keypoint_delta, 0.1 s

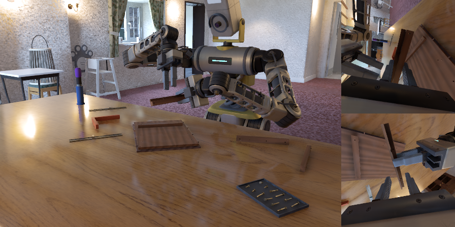R -3 180 1086, 2 89 -45, 56 -38 -73, 38. L 37 227 1082, -57 38 72, 23 92 -31, 24. Base. Camera 1151, 0 26 97, 100 0 0

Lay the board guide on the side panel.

R500500500500500500500500500 L499500501497490504502507498
